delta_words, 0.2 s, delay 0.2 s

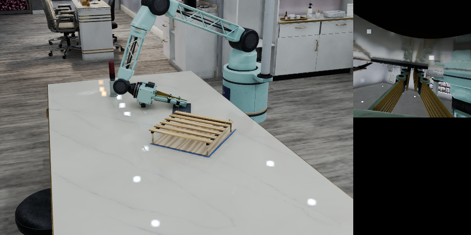R 22 761 2086, 96 26 -9, 9 0 100, 10. Base. Camera 786, 0 38 93, 100 1 0

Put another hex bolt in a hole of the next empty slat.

R down 3 tipaway 0
